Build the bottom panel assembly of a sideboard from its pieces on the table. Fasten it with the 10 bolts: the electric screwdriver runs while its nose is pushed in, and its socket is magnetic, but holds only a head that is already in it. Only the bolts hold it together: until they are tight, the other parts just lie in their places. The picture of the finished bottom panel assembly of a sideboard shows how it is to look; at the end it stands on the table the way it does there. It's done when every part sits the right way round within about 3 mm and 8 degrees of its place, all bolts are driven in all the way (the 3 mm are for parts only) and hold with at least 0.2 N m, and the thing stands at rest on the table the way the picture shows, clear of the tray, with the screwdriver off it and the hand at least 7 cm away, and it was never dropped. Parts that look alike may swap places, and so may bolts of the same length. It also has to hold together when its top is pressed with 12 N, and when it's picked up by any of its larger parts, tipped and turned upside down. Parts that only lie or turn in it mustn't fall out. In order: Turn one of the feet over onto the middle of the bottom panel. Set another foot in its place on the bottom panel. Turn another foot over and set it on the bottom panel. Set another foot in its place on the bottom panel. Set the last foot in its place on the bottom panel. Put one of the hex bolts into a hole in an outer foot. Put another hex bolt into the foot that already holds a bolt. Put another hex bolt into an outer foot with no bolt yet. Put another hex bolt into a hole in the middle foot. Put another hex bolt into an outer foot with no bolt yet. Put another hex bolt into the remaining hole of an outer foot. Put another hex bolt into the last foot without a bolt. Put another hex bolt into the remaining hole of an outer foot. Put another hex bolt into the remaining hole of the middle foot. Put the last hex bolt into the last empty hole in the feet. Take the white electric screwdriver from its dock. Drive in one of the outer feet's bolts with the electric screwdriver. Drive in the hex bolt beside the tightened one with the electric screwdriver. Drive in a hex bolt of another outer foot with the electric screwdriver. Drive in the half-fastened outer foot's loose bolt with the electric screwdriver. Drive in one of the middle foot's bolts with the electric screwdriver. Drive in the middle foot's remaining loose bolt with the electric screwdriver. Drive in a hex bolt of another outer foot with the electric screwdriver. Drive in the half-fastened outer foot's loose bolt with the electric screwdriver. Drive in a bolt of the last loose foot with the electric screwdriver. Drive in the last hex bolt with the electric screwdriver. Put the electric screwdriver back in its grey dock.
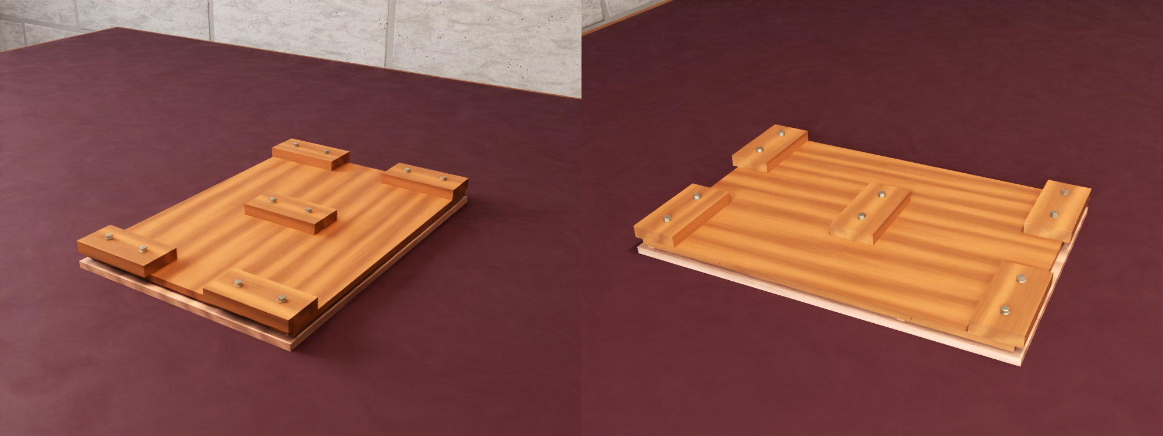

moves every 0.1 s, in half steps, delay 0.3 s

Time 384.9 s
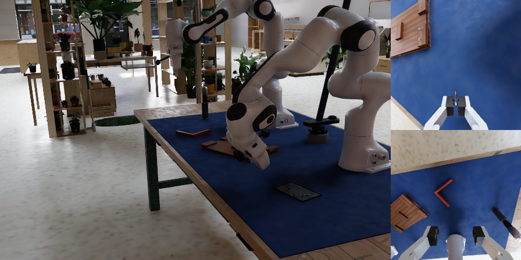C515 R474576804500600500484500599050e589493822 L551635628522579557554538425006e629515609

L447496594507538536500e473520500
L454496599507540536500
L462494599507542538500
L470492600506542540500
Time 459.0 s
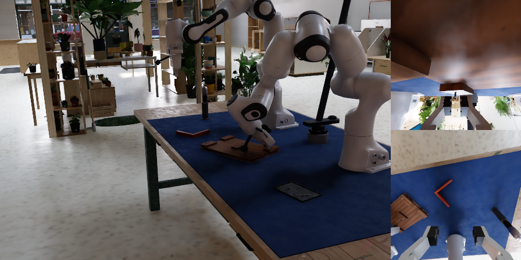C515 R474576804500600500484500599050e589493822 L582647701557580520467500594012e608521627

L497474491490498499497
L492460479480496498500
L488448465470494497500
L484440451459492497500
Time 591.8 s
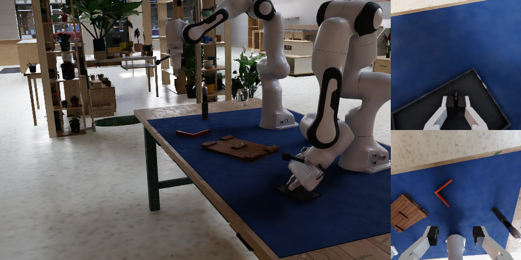C515 R474576804500600500484500599050e589493822 L583651594430572496494500600006e635506617

hold
hold
hold
hold
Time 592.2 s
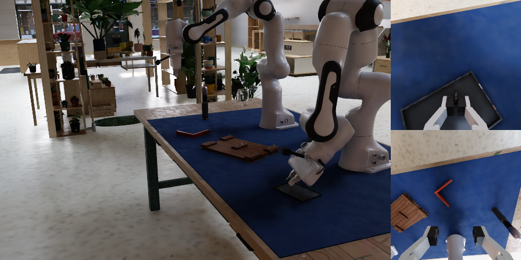C515 R474576804500600500484500599050e589493822 L582647594431572496494500600006e637503621

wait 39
L497498503497502501500
L492494506495508503500
L484486512492516506500
L475478519489526509500
L463468530482536511500
L452460537476544516500
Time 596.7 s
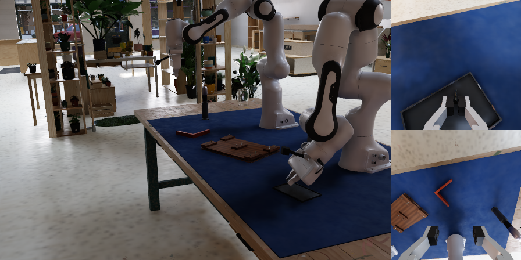C515 R474576804500600500484500599050e589493822 L582647595430571497497502600006e637503621

L446456544473550519500
L447456548472552521500
L447456554472552521500
L449458555472552523500
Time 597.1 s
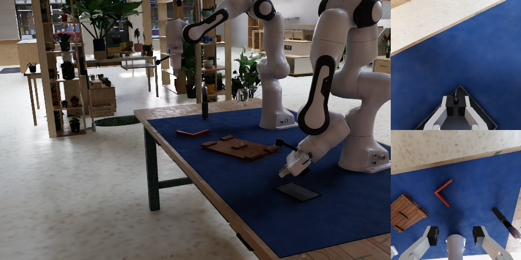C515 R474576804500600500484500599050e589493822 L574640601425565506521515597006e638500626

L450462560472554523500
L449468561473554525500
L452474566473552525500
L455480570474550528500
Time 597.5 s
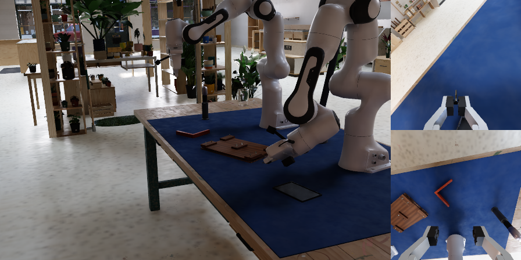C515 R474576804500600500484500599050e589493822 L563631612421557523551540576006e640498632

L458482573476552528500
L460488573476552528500
L464492574476550530500
L468496576478550531500
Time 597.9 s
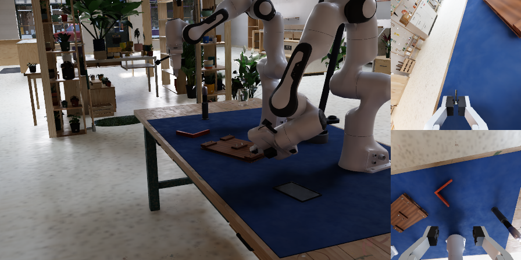C515 R474576804500600500484500599050e589493822 L553625625424549542565564542006e638498634

L469498578478550531500
L471498579478552531500
L473496579480552531500
L475494578481550532500e475516494
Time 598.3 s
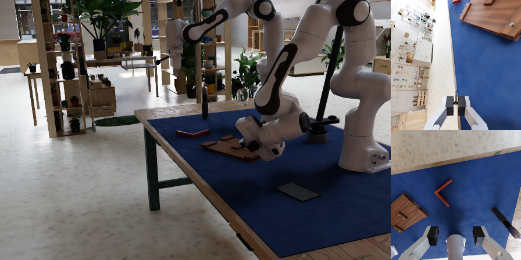C515 R474576804500600500484500599050e589493822 L545624641434543561558582505006e633500634

L478494581483550534500
L481496578485550535500
L483496579485552535500
L486496577485550535500
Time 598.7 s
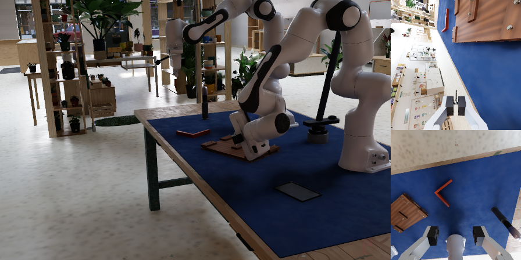C515 R474576804500600500484500599050e589493822 L539623658451541577533591473006e627503633

L488496578487550536500
L490496577489552534500
L495496576491552535500
L498496573491550535500
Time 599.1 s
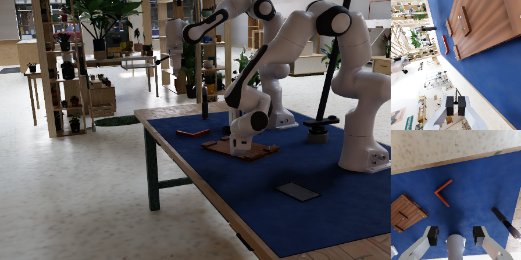C515 R474576804500600500484500599050e589493822 L535622674471540587494590457006e621507634

L503496570491550535500
L508494568493552536500
L515496566495554534500
L519496559496554532500
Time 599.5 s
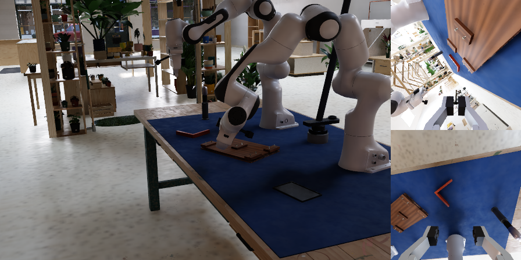C515 R474576804500600500484500599050e589493822 L534622690495543590455580460006e615510636

L522496555496554532500
L525496554498554533500
L525498552498554533500
L522500549500554532500
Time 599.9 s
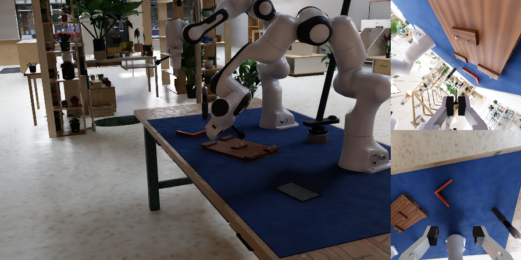C515 R474576804500600500484500599050e589493822 L537621704518548586424563481006e611513640

L518506550500556532500
L510514554501556530500
L500518559501556530500
L491526562502556528500
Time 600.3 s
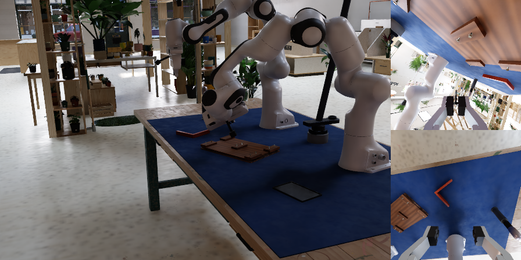C515 R474576804500600500484500599050e589493822 L541620715538556574410542515006e608514645

L486532565504556528500
L481538567504558527500
L478540569502558526500
L479542567503556524500
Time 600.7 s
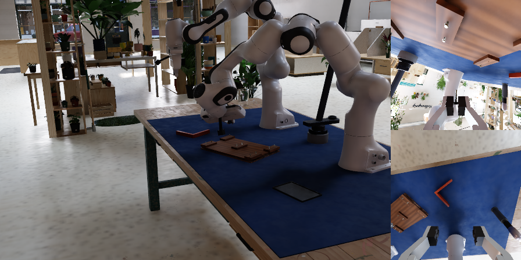C515 R474576804500600500484500599050e589493822 L542624727552565555418522552006e602521652

L481538561503548522500
L484534551503540518500
L488524538502530513500
L492518525501520509500
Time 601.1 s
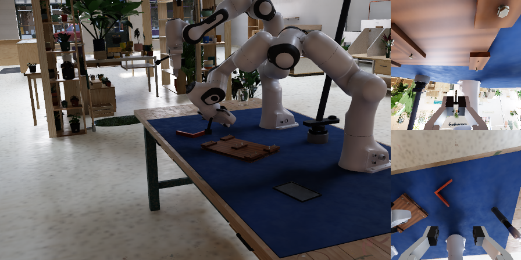C515 R474576804500600500484500599050e589493822 L538632741559574533445506583006e593535663

L494510513501510504500
L498504506499504502500
L498500499
hold
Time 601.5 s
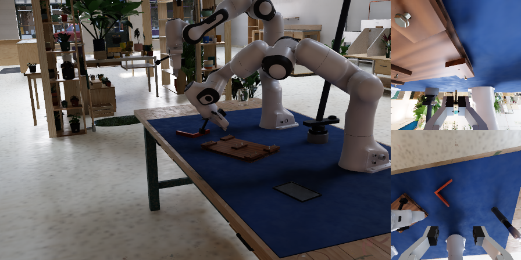C515 R474576804500600500484500599050e589493822 L535637749557579521466500594006e591544672

hold
hold
hold
hold
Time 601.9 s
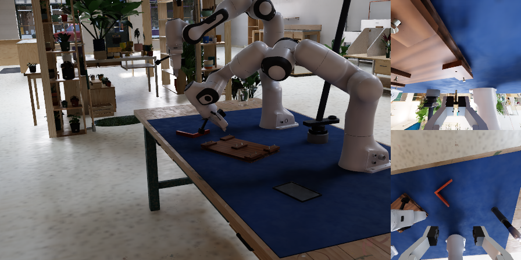C515 R474576804500600500484500599050e589493822 L535638750557580519467500595006e591545673

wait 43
L500506500
L500514500
L500524500
L498530499
L500530500
L500522500
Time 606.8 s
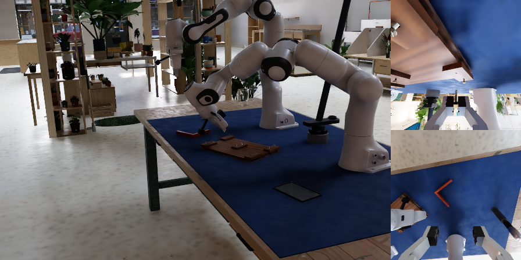C515 R474576804500600500484500599050e589493822 L534639750557580520467500594006e590546673

L500516500
L500512500
hold
L500504500
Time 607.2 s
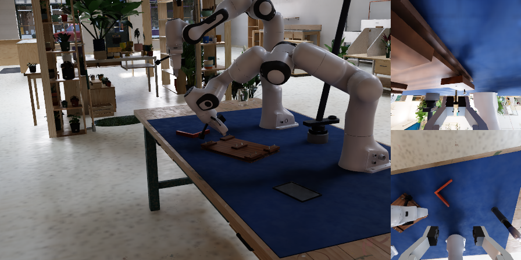C515 R474576804500600500484500599050e589493822 L534645750557580520467500595006e589549674

hold
hold
hold
hold
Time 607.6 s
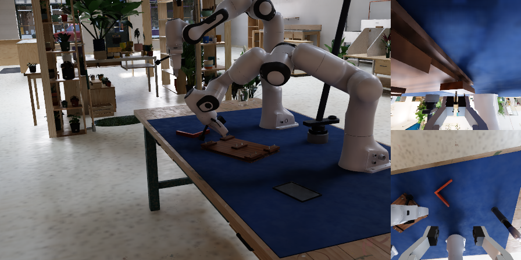C515 R474576804500600500484500599050e589493822 L534647750557580520467500594006e589550674

hold
hold
hold
hold
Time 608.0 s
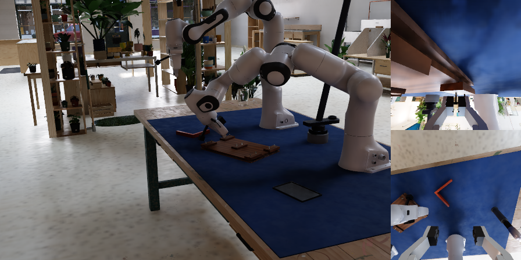C515 R474576804500600500484500599050e589493822 L534647750557580520467500594006e589550674

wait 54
L500500500500500500515
L500500500500500500506
hold
hold
hold
hold
hold
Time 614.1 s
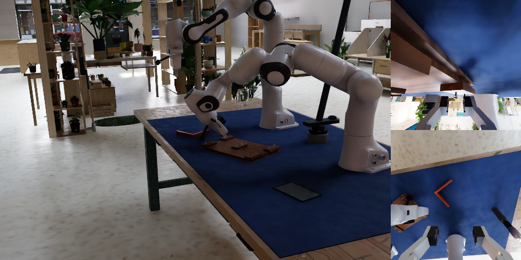C515 R474576804500600500484500599050e589493822 L534647750557580520467500594021e589550674

hold
hold
hold
hold
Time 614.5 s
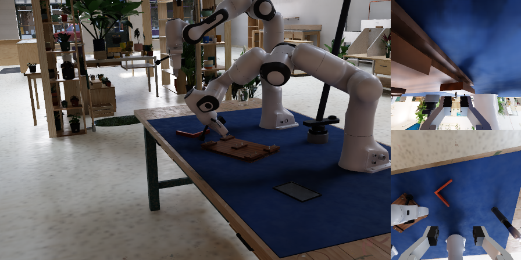C515 R474576804500600500484500599050e589493822 L534647750557580520467500594012e589550674

hold
hold
hold
hold
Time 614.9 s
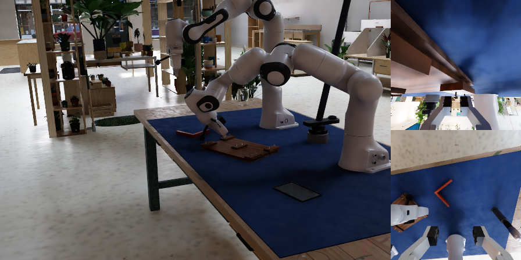C515 R474576804500600500484500599050e589493822 L534647750557580520467500594012e589550674

hold
hold
hold
hold
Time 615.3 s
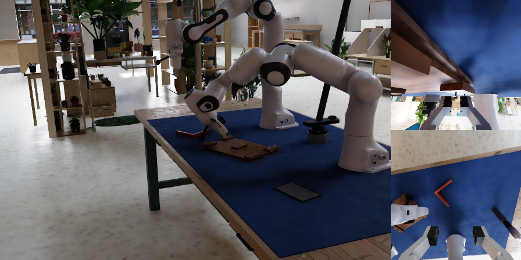C515 R474576804500600500484500599050e589493822 L534647750557580520467500594012e589550674

R501500504500498500500
R502502513500494500500
R504508528499484497504 L499498502
R506512546495474494500 L499494502
R513518565492466493500 L500486500
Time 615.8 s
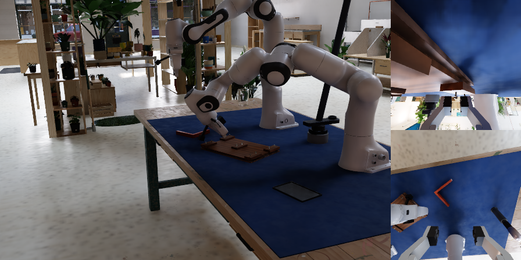C515 R474576804500600500483500599050e589493822 L534647750557580520467500594012e589550674

R516522583489456494500 L500478500
R521524593489452496500 L498470499
R524524596487450496500 L500464500
R528522597486450498500 L501464498
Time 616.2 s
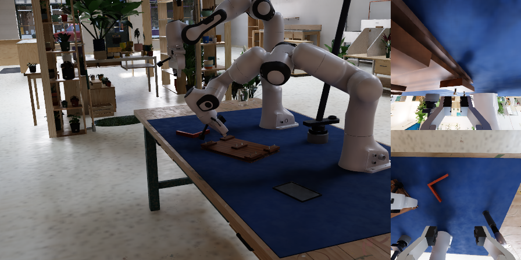C515 R476579815504600496463505593054e589493824 L534645750557580520467500594012e589550674

R532524598485452501504 L500466500
R534524597482454503500 L500476500
R539526594482454503500 L500482500
R544524592483454507500 L500490500
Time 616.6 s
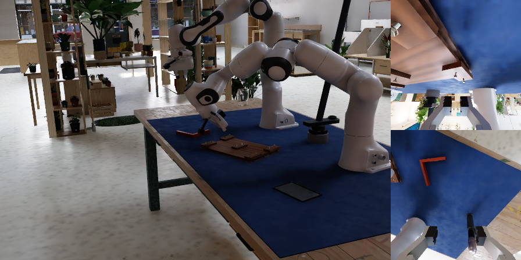C515 R481584836509599489431514571054e589493827 L534638750557580520467500594012e590545673

R549522591482456509500
R551520590484456512500
R554522588483456514500
R559522586482458515503
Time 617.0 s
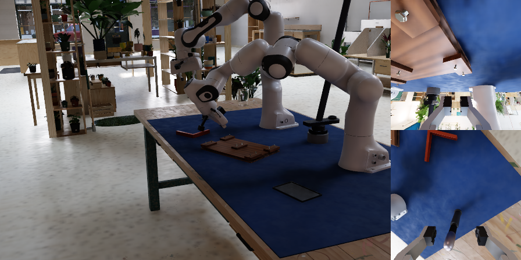C515 R490589856510597479411518541058e590493831 L534634750557580520467500594012e591543672

R561522580484460516500
R555520570486464517500
R549516558487468515500
R537512541490476512503
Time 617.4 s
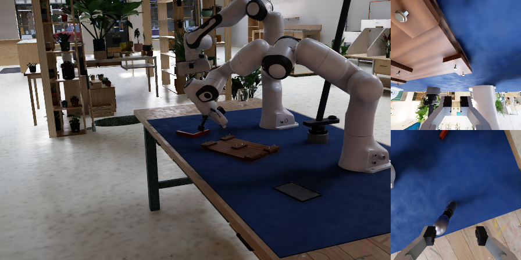C515 R502594874509595470401512508058e591493834 L534634750557580520467500594012e591543672

R525508527495486509503
R514506515497494503495
R506502506500498500500
hold
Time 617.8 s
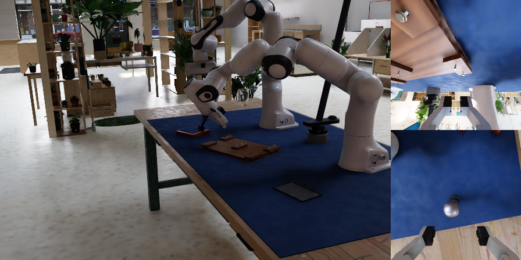C515 R511597885506593464401501486061e591493837 L534634750557580520467500594012e591543672

R498498499500500500500
hold
hold
hold
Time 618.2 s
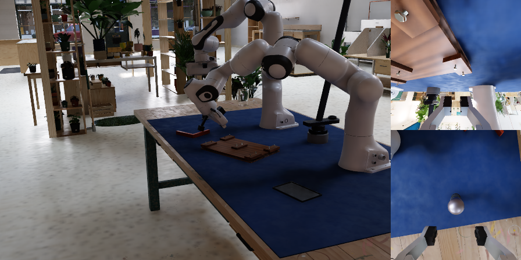C515 R512598886506593463401500484056e591493837 L534634750557580520467500594012e591543672

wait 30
R501502498
R502506494
R502510488
R505518478
R507526471
R505532472
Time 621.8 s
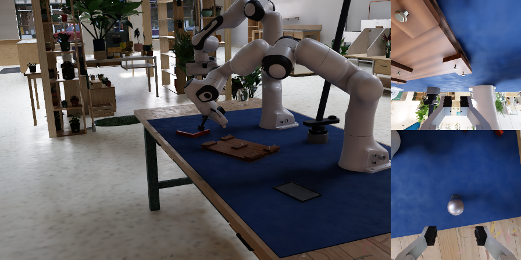C515 R512598886506593463401500484056e591493837 L534634750557580520467500594012e591543672

R503532478
R502534488
R502532494
R501530498
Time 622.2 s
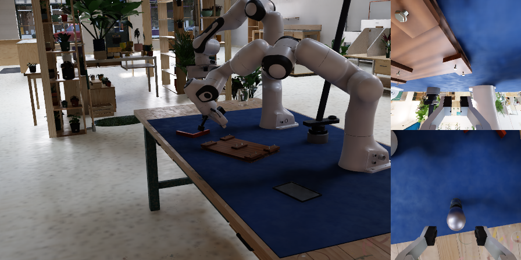C515 R513603881505593463401500484056e592493837 L534634750557580520467500594012e591543672

R501528498
R500524500
R500518500
R500510500
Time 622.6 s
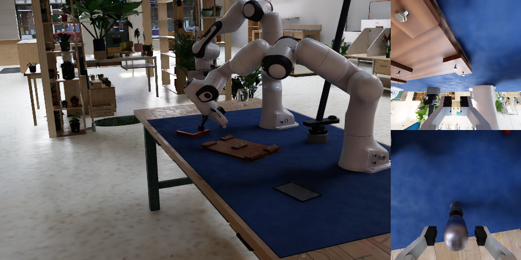C515 R513610879506593463401500484056e588494837 L534634750557580520467500594012e591543672

R500504500
hold
hold
R500500500500500500460
